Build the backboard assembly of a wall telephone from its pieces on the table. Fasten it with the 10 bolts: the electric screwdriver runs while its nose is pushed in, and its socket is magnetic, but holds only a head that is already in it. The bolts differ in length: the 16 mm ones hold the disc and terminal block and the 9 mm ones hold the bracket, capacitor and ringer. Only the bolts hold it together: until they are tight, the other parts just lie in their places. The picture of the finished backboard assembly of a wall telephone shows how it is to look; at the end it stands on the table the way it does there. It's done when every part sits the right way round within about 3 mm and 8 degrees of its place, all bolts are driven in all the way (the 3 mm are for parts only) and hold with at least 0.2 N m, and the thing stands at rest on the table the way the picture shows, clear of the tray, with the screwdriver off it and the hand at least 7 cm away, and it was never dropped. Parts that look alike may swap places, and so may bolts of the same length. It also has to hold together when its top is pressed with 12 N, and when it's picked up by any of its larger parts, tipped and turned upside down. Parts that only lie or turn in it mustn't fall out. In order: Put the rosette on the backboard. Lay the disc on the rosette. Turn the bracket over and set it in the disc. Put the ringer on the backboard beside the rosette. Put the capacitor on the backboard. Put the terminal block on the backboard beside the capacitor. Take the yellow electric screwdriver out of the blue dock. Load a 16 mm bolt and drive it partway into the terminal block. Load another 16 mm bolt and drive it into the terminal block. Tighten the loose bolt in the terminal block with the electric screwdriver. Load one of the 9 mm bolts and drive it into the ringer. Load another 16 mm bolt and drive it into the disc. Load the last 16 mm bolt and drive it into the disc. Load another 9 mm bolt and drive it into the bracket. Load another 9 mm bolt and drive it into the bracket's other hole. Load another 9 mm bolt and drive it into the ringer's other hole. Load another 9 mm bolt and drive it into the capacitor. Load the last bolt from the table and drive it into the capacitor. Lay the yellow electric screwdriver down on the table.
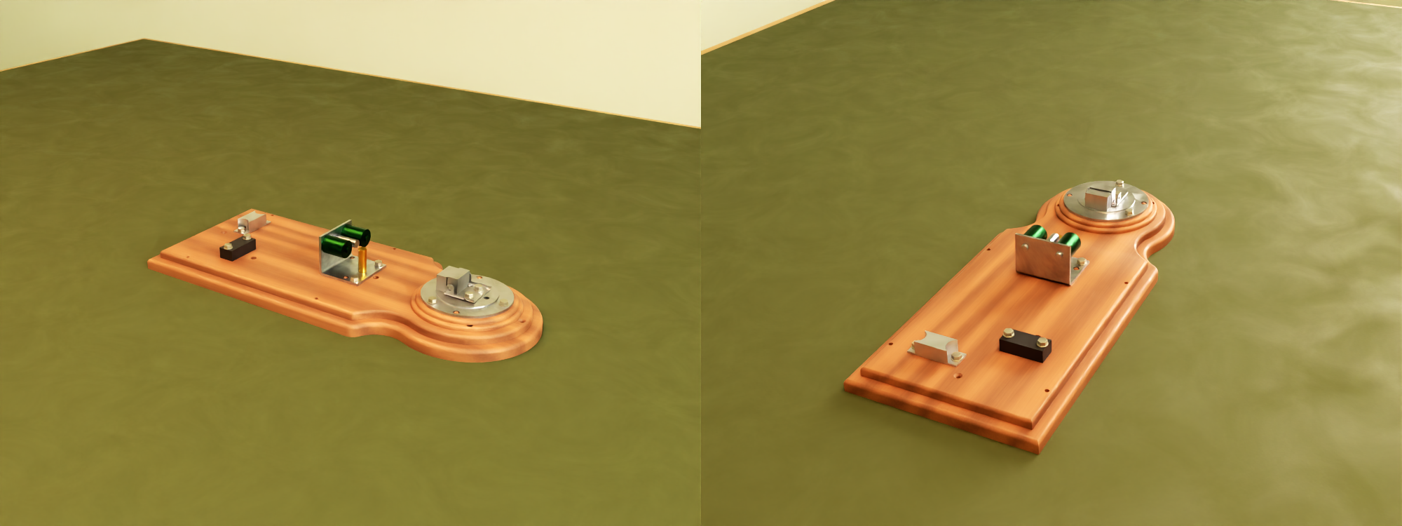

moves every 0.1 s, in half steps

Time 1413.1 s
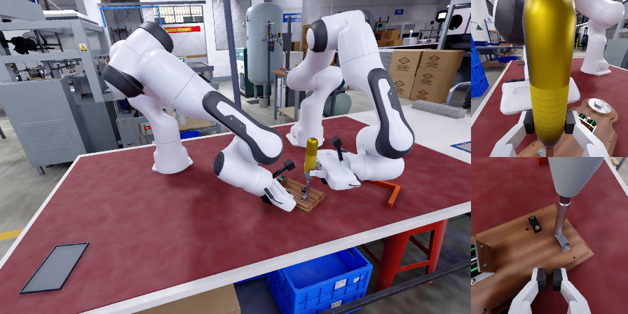C526 R539622420578559522527500404008e432508427 L552596420400496499499498600034e589497482

hold
hold
hold
hold
hold
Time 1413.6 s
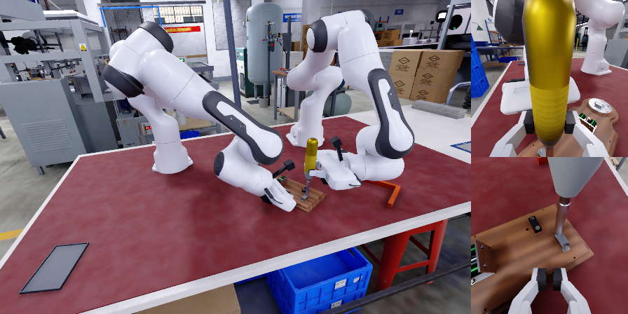C526 R539622420578559522527500404008e432508427 L552596420400495499499499600034e589497482

hold
hold
hold
hold
hold
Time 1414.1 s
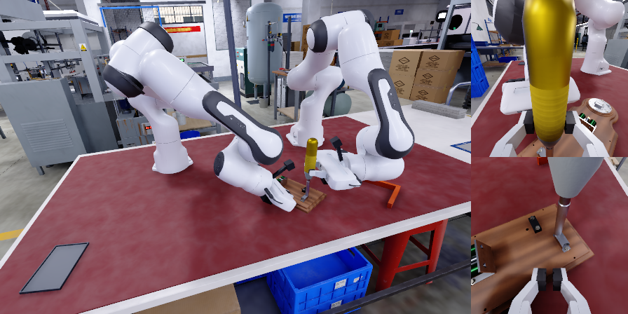C526 R539622420578559522527500404008e432508427 L552596420400496499499499600034e589498482

hold
hold
hold
hold
hold
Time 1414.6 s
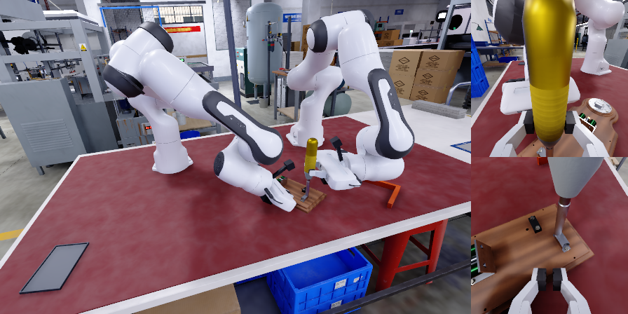C526 R539622420578559522527500404008e432508427 L552596420400496499499499600034e589498482

hold
hold
hold
hold
hold
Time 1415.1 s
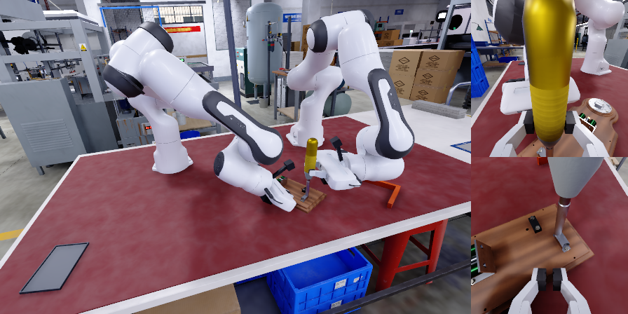C526 R539622420578559522527500404008e432508427 L552596420400496499499499600034e589498482

hold
hold
hold
hold
hold
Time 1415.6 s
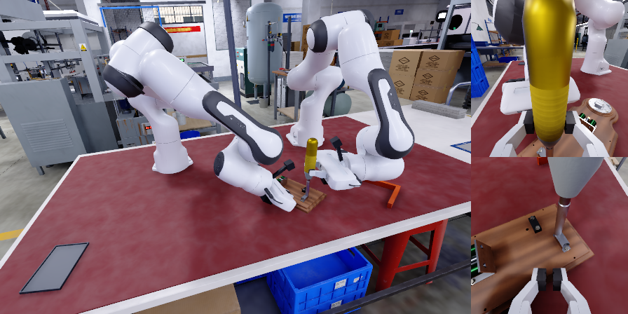C526 R539622420578559522527500404008e432508427 L552596420400496499499499600034e589498482

hold
hold
hold
hold
hold
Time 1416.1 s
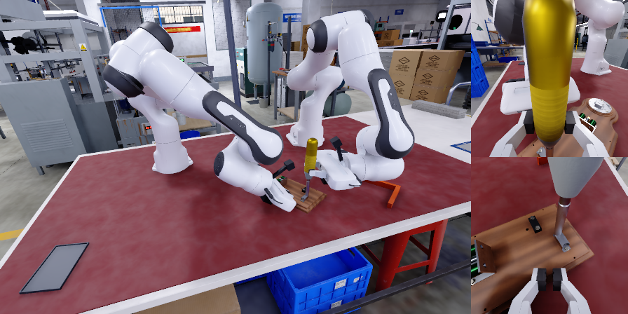C526 R539622420578559522527500404008e432508427 L552596420400496499499499600034e589498482

hold
hold
hold
hold
hold
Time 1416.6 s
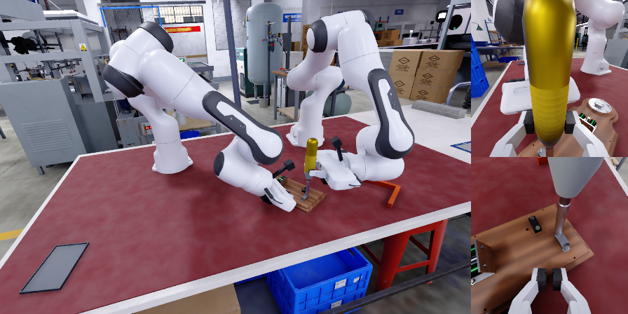C526 R539622420578559522527500404008e432508427 L552596420400496499499499600034e589498482

hold
hold
hold
hold
hold
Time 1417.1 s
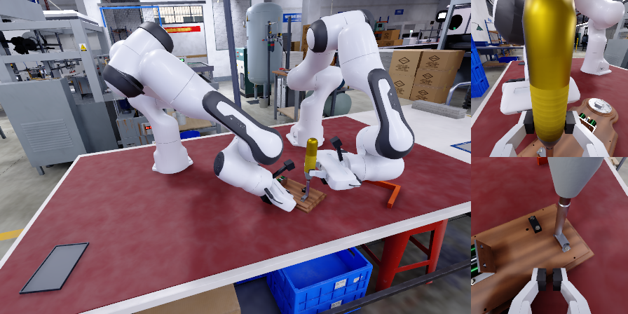C526 R539622420578559522527500404008e432508427 L552596420400496499499499600034e589498482

hold
hold
hold
hold
hold
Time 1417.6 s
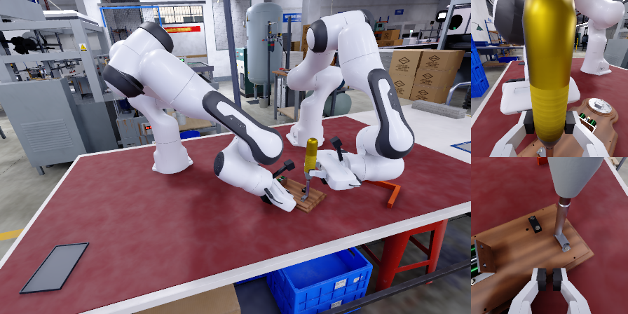C526 R539622420578559522527500404008e432508427 L552596420400496499499499600034e589498482

hold
hold
hold
hold
hold
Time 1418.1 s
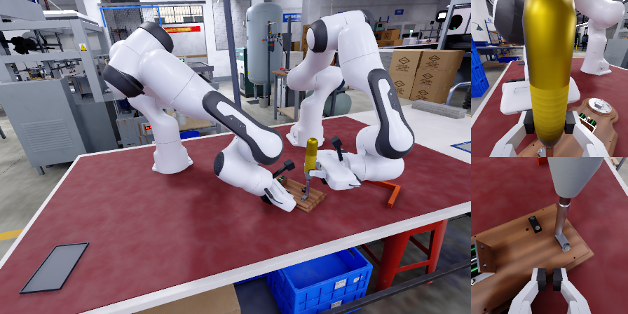C526 R539622420578559522527500404008e432508427 L552596420400496499499499600034e589498482

hold
hold
hold
hold
hold
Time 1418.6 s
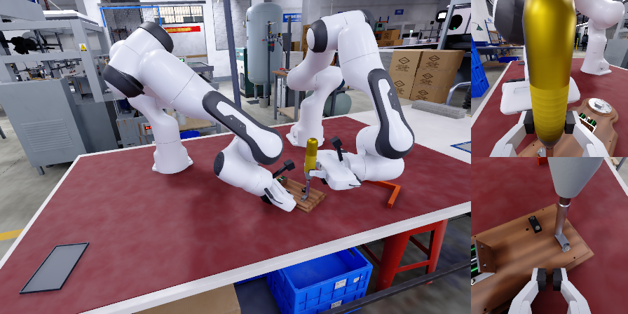C526 R539622420578559522527500404008e432508427 L552596420400496499499499600034e589498482

hold
hold
hold
hold
hold
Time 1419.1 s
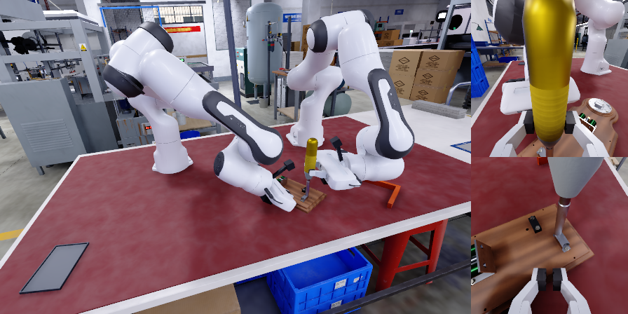C526 R539622420578559522527500404008e432508427 L552596420400496499499499600034e589498482

hold
hold
hold
hold
hold
